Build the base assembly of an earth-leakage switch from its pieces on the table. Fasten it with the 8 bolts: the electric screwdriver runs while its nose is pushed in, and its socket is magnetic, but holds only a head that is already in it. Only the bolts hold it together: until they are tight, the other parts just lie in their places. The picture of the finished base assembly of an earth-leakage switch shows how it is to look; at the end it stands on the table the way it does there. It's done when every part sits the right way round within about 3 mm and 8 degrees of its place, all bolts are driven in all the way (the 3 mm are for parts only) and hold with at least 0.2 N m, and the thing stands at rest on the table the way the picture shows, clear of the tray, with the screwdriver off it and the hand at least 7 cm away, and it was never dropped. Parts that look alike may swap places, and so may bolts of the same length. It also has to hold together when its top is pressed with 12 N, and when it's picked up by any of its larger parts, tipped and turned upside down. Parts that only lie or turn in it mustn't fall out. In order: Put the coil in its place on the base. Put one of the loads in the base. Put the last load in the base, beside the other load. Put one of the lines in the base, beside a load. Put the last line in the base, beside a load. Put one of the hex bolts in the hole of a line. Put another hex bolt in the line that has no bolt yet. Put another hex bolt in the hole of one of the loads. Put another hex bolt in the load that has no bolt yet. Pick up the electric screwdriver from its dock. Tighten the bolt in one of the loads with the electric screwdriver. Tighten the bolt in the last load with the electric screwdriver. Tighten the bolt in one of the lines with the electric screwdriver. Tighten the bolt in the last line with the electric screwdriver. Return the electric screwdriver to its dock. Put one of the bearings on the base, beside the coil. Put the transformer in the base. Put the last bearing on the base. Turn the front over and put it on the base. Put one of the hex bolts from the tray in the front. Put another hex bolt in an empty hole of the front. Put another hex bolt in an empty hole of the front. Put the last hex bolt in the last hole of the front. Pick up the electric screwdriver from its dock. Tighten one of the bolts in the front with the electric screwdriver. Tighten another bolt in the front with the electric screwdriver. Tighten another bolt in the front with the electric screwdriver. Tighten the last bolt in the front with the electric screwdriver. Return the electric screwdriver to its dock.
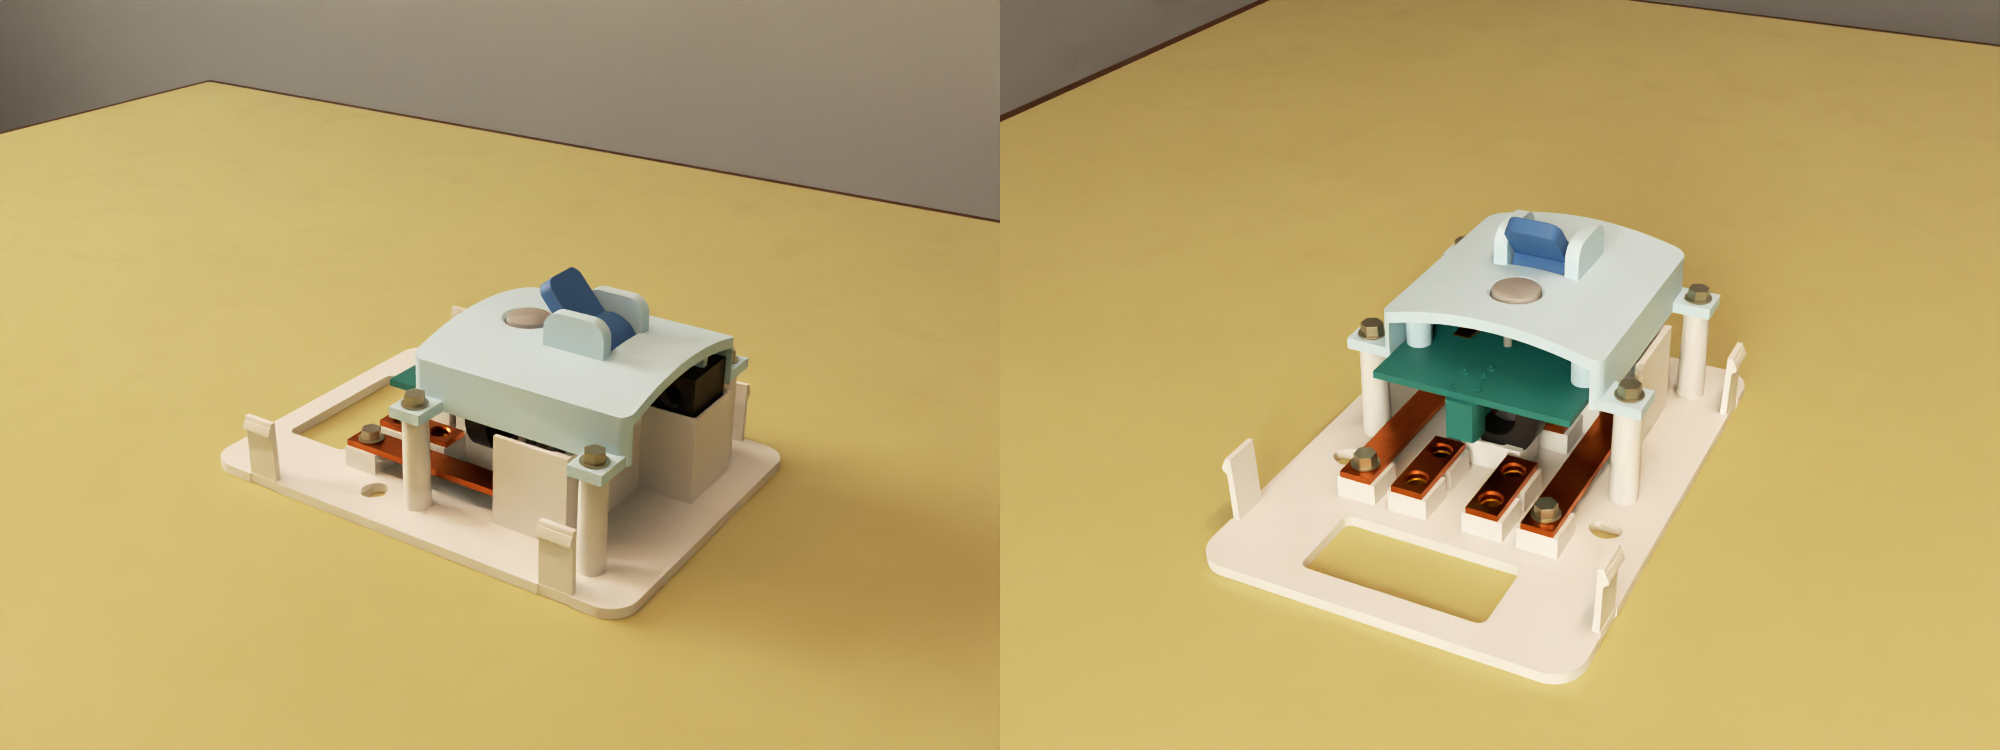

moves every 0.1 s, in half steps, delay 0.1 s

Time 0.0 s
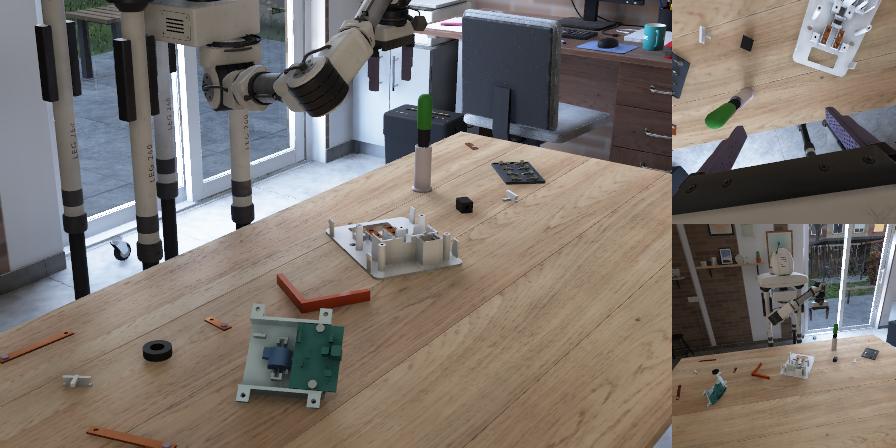C523 R528629758500600500438500421110e491613687

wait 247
B501497500
B503492500
B505486500
B507481500
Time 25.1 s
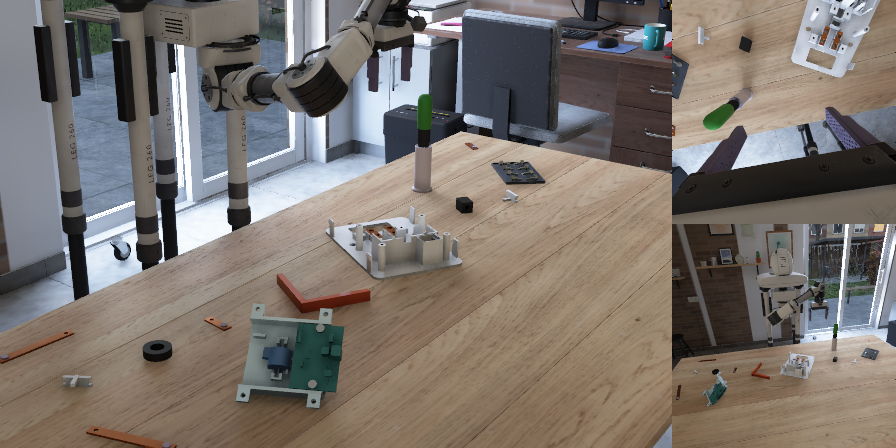C523 R527629756500600500438500421110e490613685

B509476500
B510471500
B512466500
B513463500
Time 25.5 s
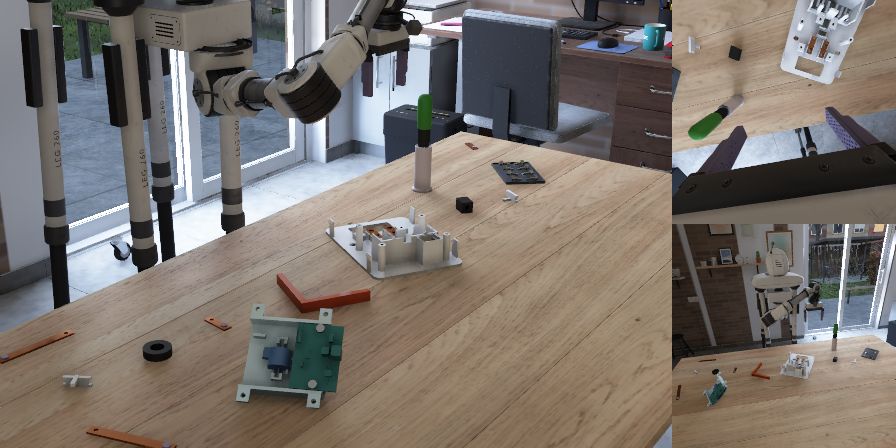C523 R523629743500600500438500421110e486613671

B514461499
B515460499
B515458500
B515458500
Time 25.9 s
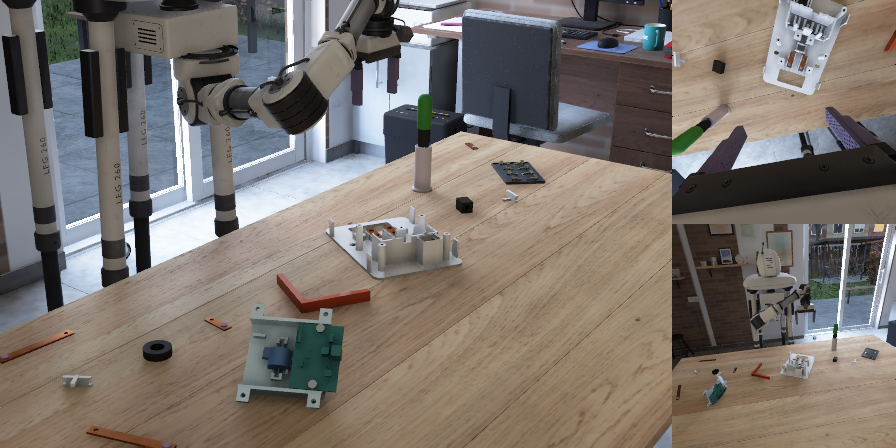C523 R517629725500600500438500421110e480613654

B515458500
B515460500
B514462500
B512465500
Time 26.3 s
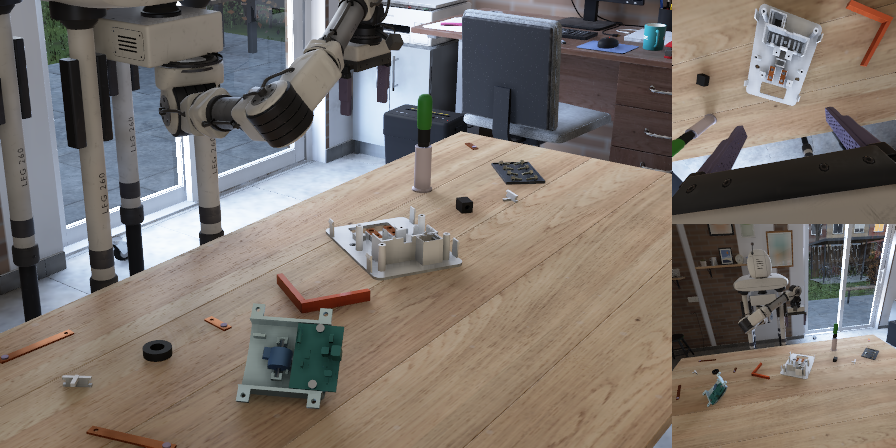C523 R512629709500600500438500421110e475613640

B511468500
B510472500
B509476500
B507482500
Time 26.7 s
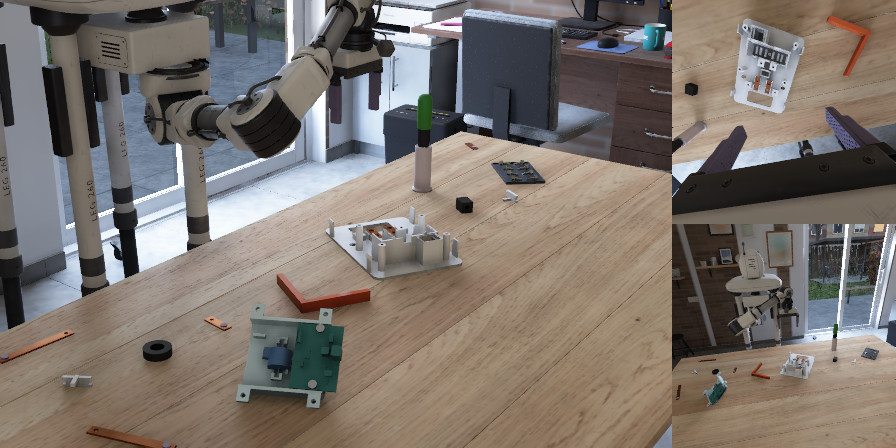C523 R507629694500600500438500421110e470613623

B504488500
B502493499
hold
hold
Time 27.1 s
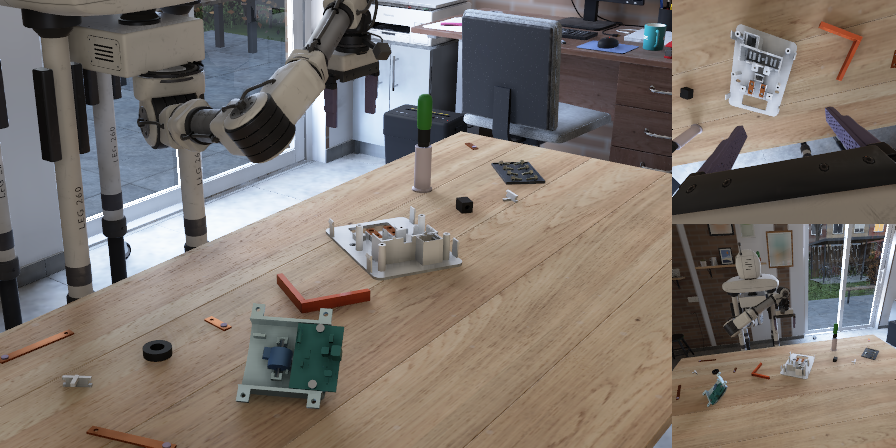C523 R506629690500600500438500421110e468613619

hold
hold
hold
hold
hold
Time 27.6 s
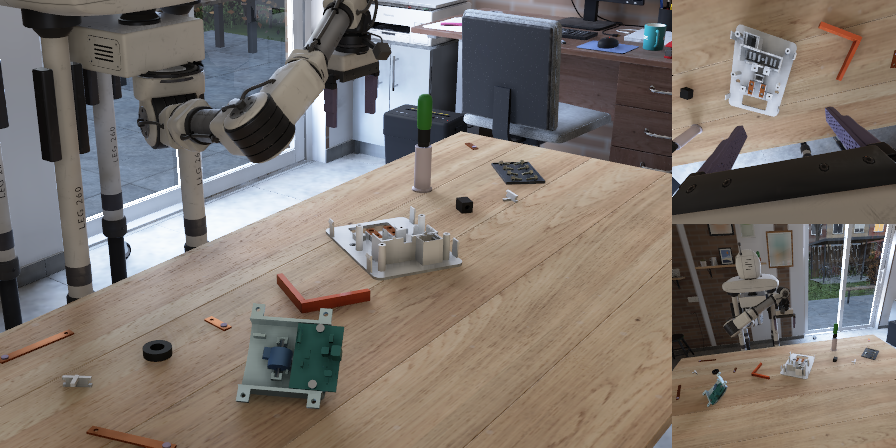C523 R506629690500600500438500421110e468613620

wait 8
R502500501500498500460
R506504506500494500460e502496501
R514510512502486501460e502492504
R525518521504472500460e505484507
R536526530504460500460e509476512
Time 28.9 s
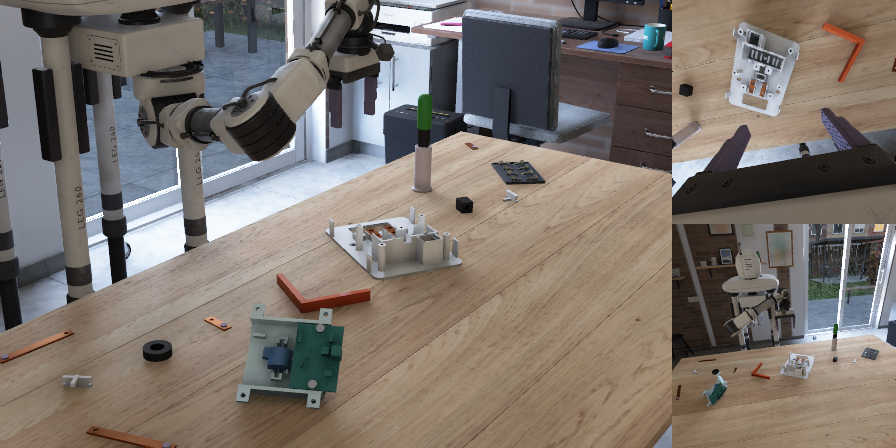C523 R508631692499600501445501417084e469611620

R546534540504450500464e512468519
R552540546507442500500e518470524
R556540546508440498500e526478527
R556538546509440496500e539494529
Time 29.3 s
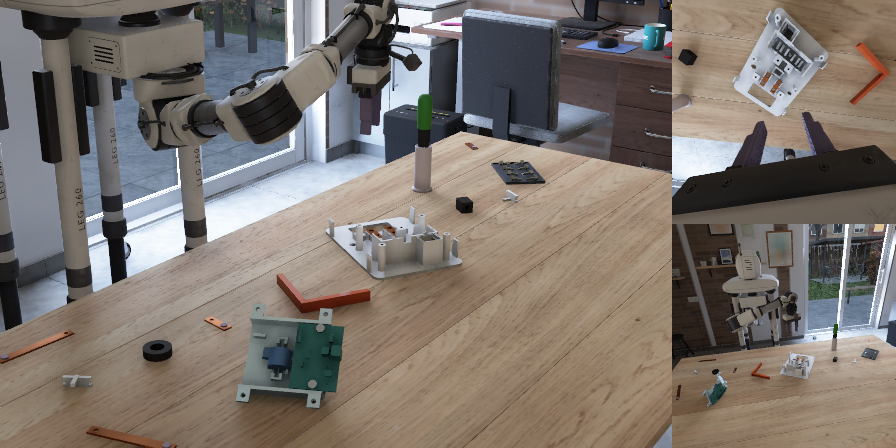C523 R517638700498600504475504403043e472606624

R555540548509440496500
R557542549509438496500e554540535
R558544547507438495500
R555540548508440493500
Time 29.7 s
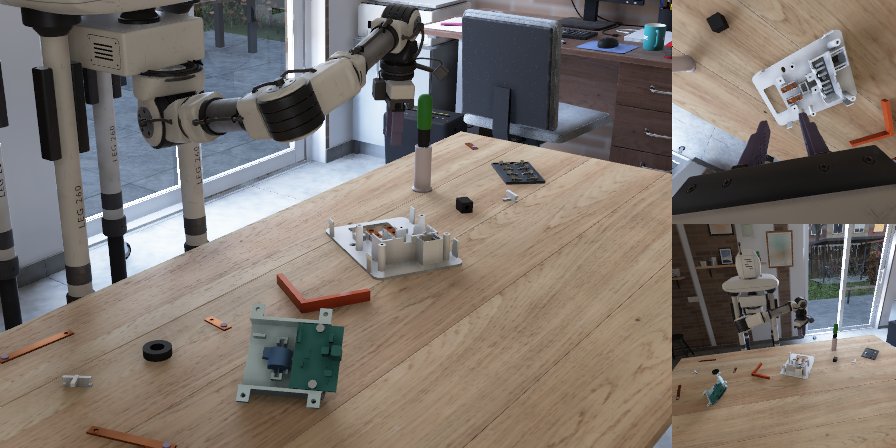C523 R529646710497599510520510403041e482609631

R554538550508440493500
R555540548508440493500e542538543
R554542547509440492500
R554542547509440492500
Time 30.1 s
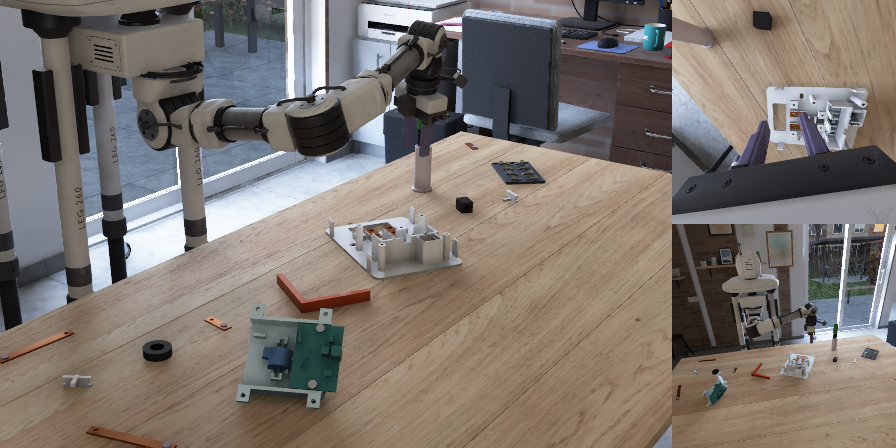C523 R542656722495599515566514426041e494620643

R555542548509440492500e533532547
R555540548510440490500
R555540548511442488500
R555542548511442488500
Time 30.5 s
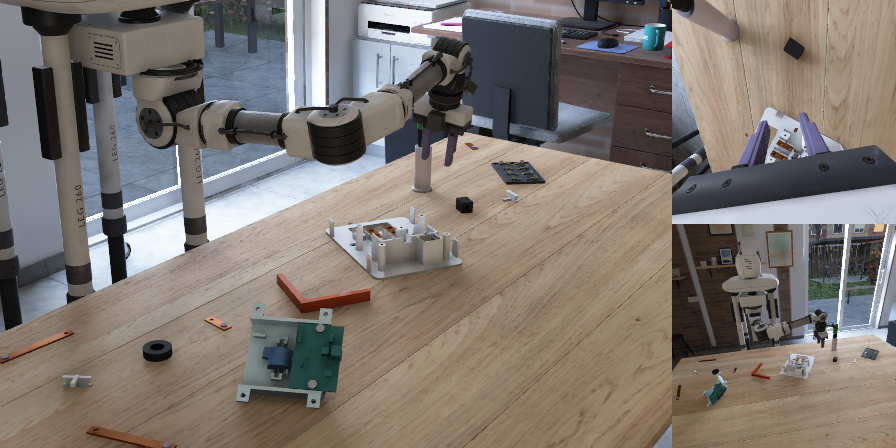C523 R554665732494598520592513463041e502628654

R555540548510440487500
R554540547510442487500
R550538542510448487500e519516555
R543536534510456487500
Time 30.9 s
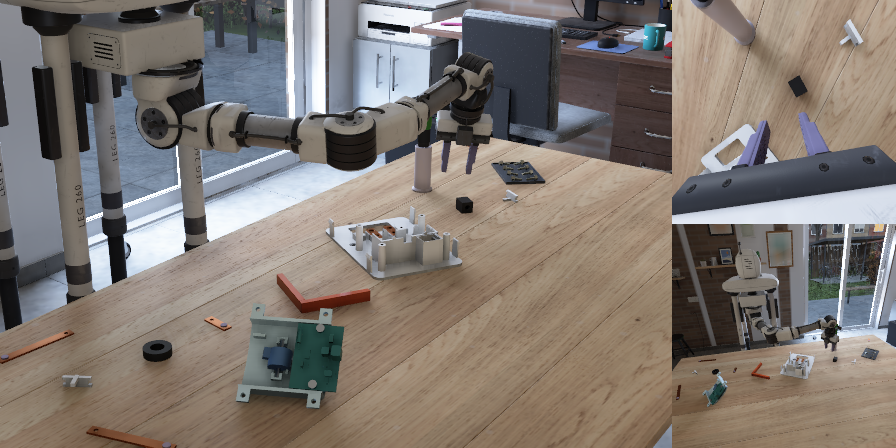C523 R566674742492597524600507506041e507633667

R530536524508470491500e508528534
R517538514503482495500
R508532507502492497500
R503522502501498498500
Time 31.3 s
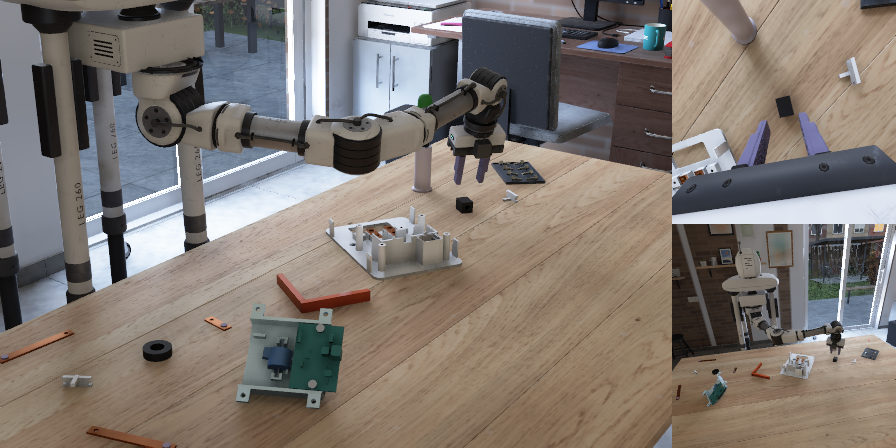C523 R571682747492596526596501527041e508638673

hold
R500502500
hold
hold
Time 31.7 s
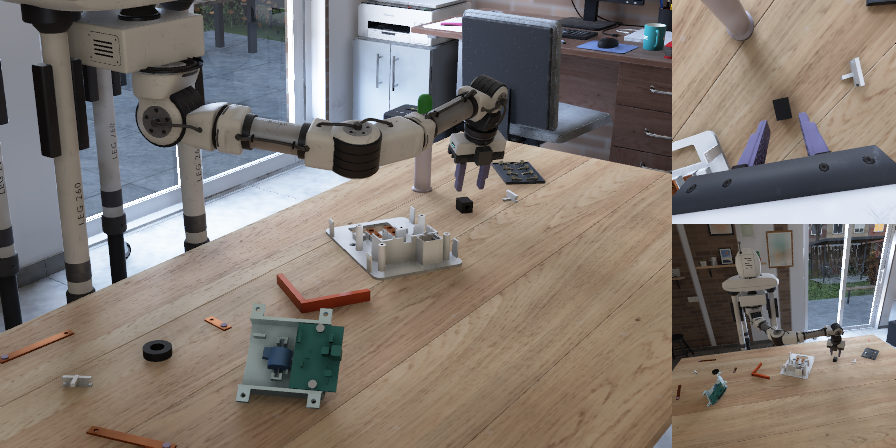C523 R571684747492596527596500527041e508639673

hold
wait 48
R499502502494500499500
R497506505488500497500
R496512511479500493500
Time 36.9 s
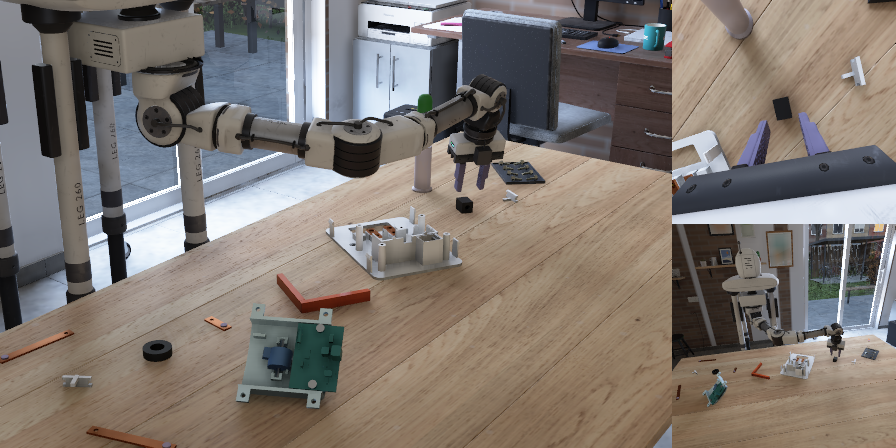C523 R571684747493597524596500527041e508638673

R494516515471502490500
R495518513472502493500
R497520510476500493500
R499526506484500496500
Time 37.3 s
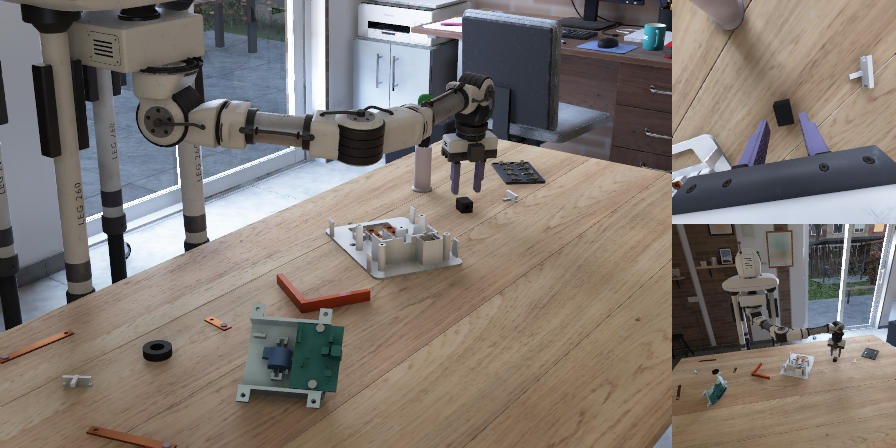C523 R570689750499600503596500526041e510635681

R498528503
R500524500
R500518500
R502512501
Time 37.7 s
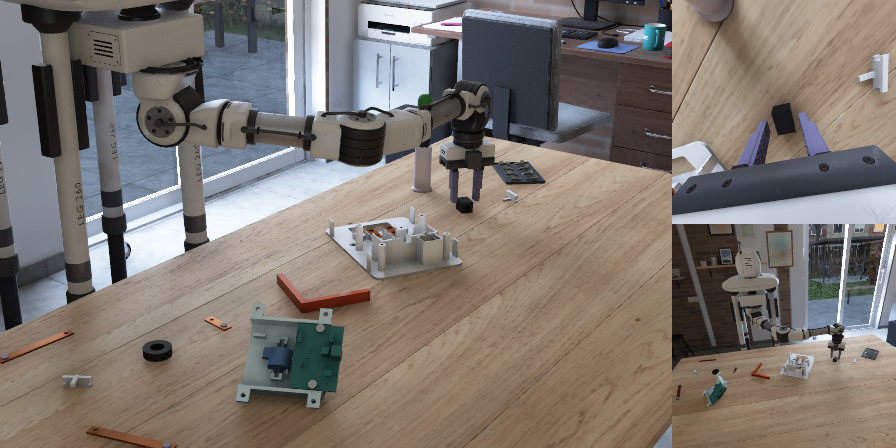C523 R570694750500600500597500526041e510637683

R502510501
hold
hold
R500500500500500500460
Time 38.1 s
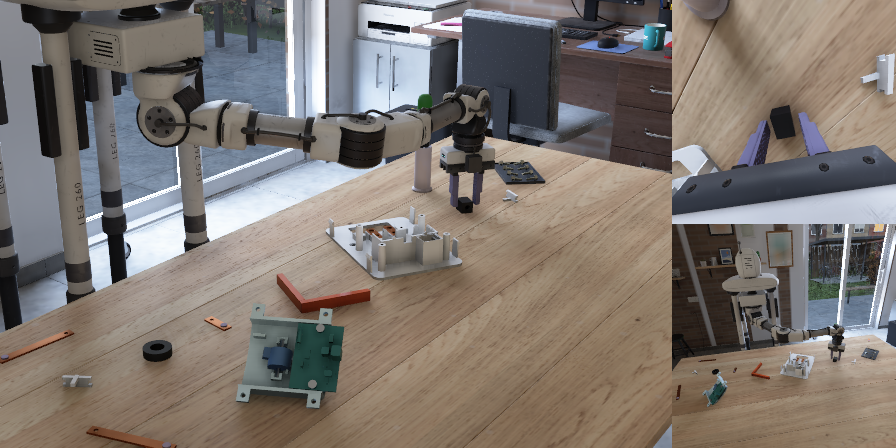C523 R570695750500600500596500526041e510638683

hold
hold
hold
hold
hold
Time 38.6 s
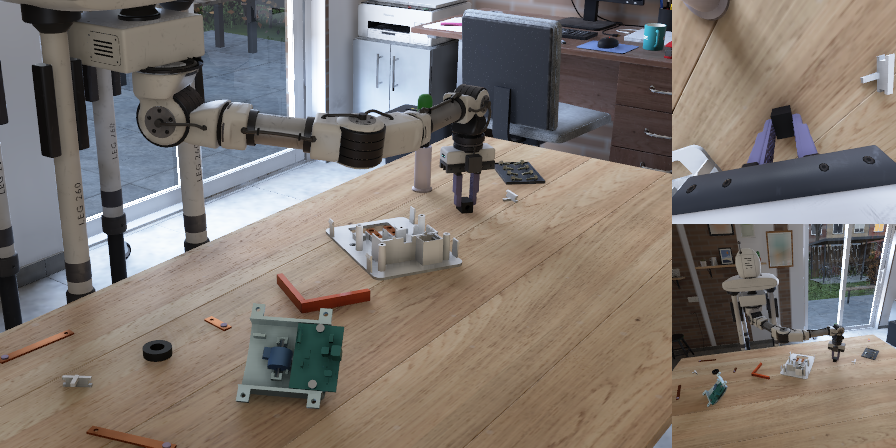C523 R570695750500600500596500526024e510638683

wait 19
R500498500
R500492500
R500482500
R500464500e503474499
R500448500
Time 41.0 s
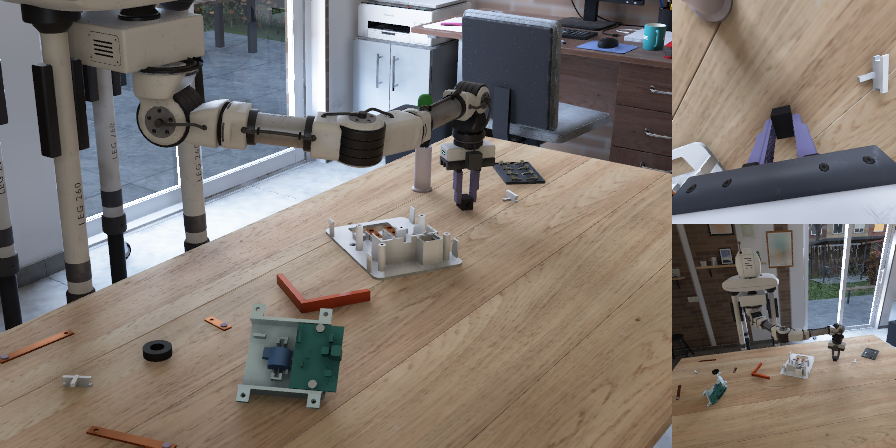C523 R570691750500600500596500526024e510635683

R498436496500502500500
R494434490500506500500
R491444472500516500500
R484458452499528502500
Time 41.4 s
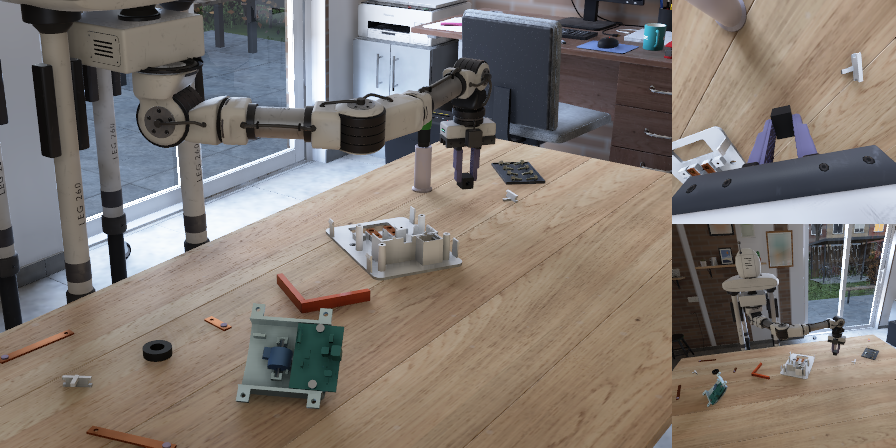C523 R570679749500600500597500523024e510630682

R475476428499542502500e483490426
R467490412500550500500
R463496403500556500500
R464498398499558502500e461508406
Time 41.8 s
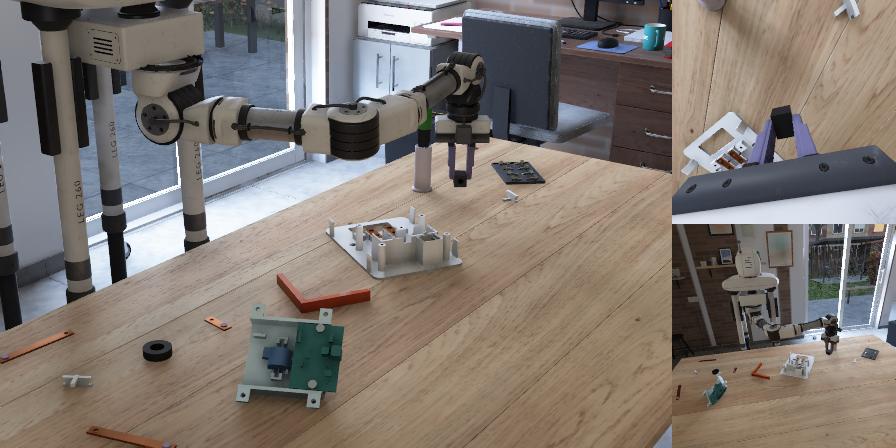C523 R564674732501600500600499491024e507628667

R464498398501558503500
R461498399501560503500e451506412
R461500399499560502500
R464498398499558502500
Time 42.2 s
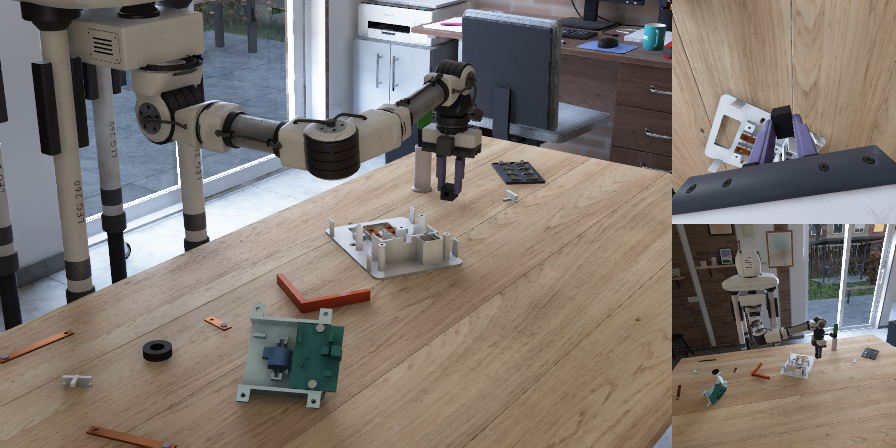C523 R555674708500600500583500444024e494631642

R464496398500556500500e438488423
R462498402500556500500e433468427
R466498411499550502500
R473500427499544502500
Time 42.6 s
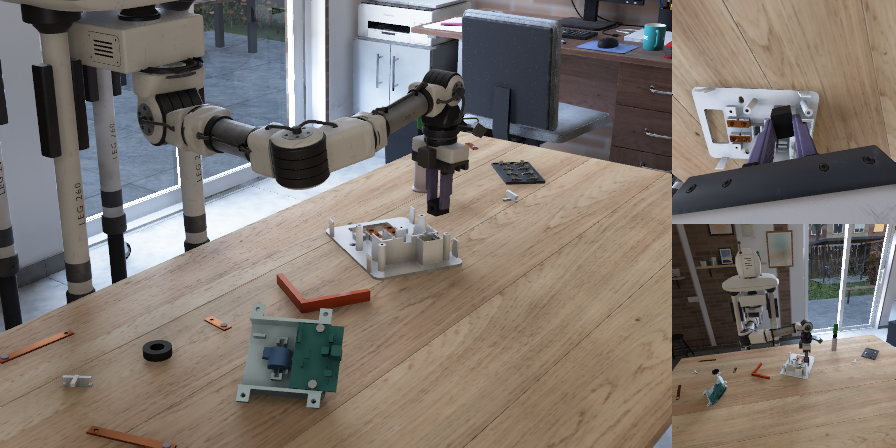C523 R548673689500600500557500418024e484628630

R480518447500532500500e461508468
R488526465500520500500
R494526483500510500500
R499522495
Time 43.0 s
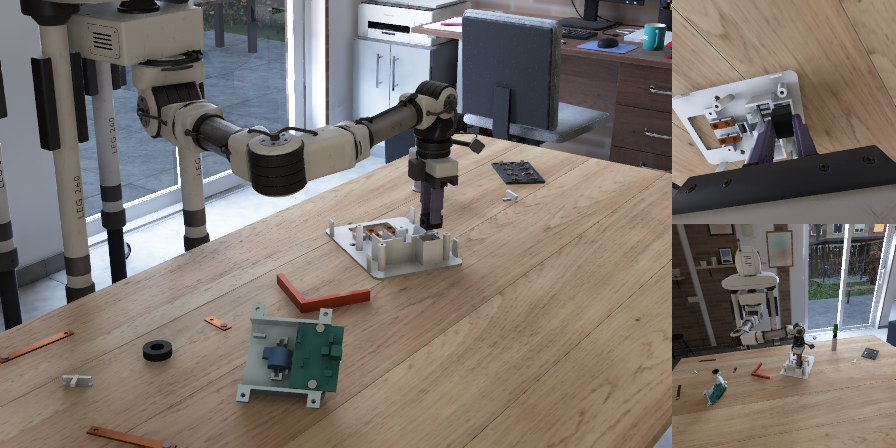C523 R544678679500600500538500408024e475630622

R501512498
hold
R500500500
hold
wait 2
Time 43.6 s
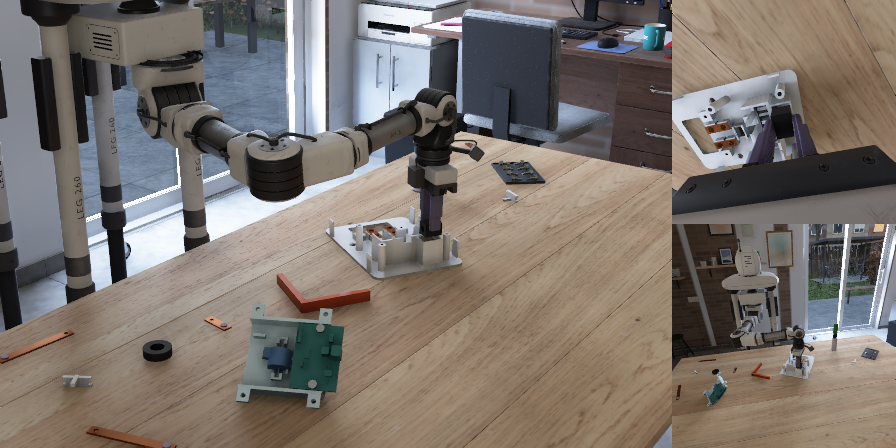C523 R544679679500600500538500408024e474631622

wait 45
R499504502
R498506503
R498508503
R499510502
R500510500
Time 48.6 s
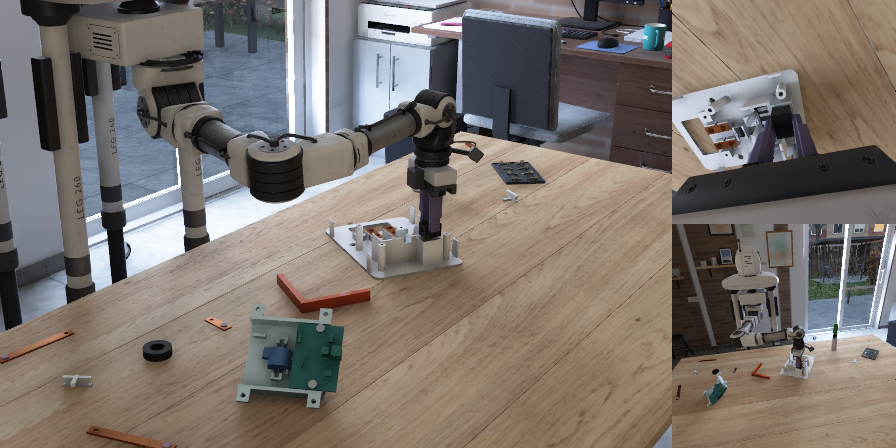C523 R544681679500600500538500408024e474632622

R500510500
R500508500
R500506500
R500504500
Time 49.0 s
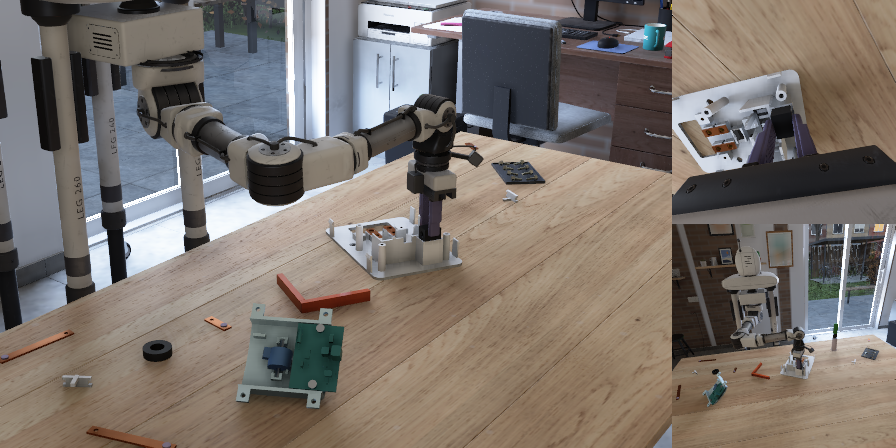C523 R544682679500600500538500408024e474633622

R500504500
hold
R500500500
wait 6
R500500500500500500514
R498500499500500500509
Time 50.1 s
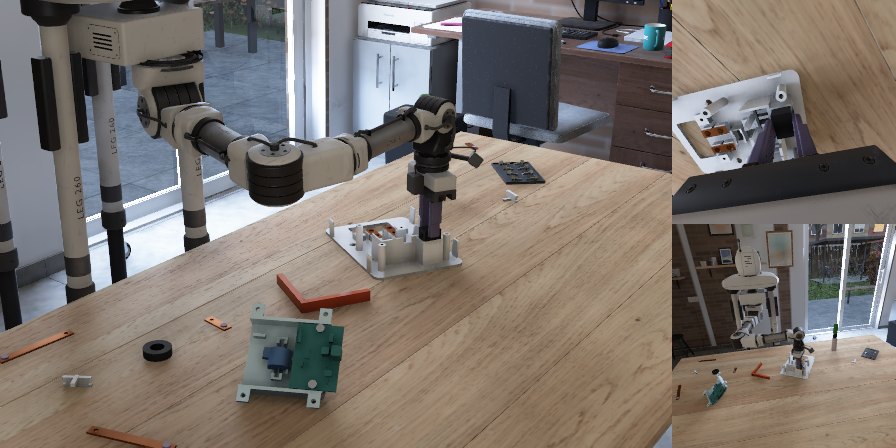C523 R544683679500600500538500408024e474633622

hold
R500500500
hold
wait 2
R500500500500500500505
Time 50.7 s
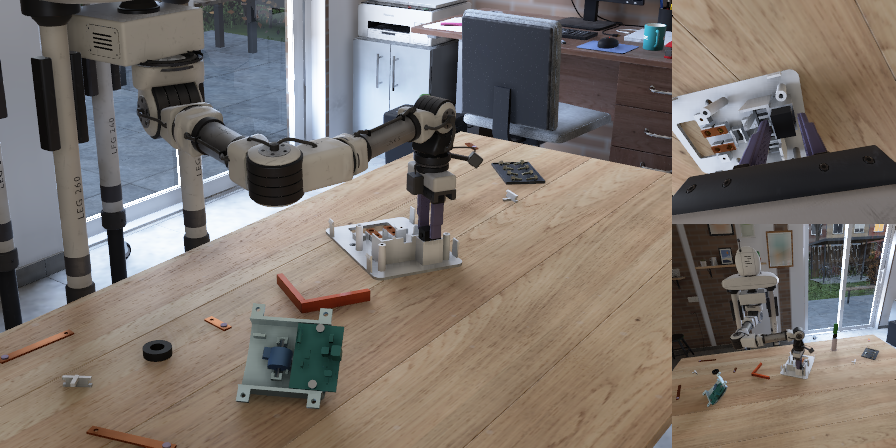C523 R544683679500600500538500408038e474633622

hold
hold
hold
R500494500
R500488500
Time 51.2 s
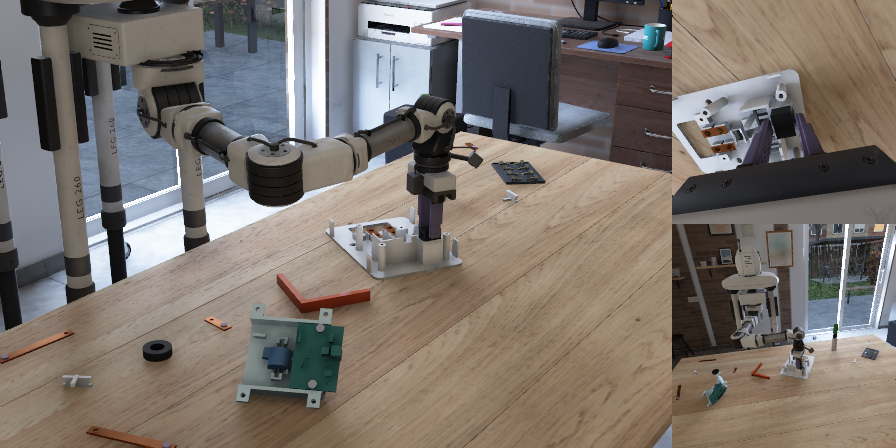C523 R544682679500600500538500408033e474633622

R500480500
R500476500
R500478500
R500484500
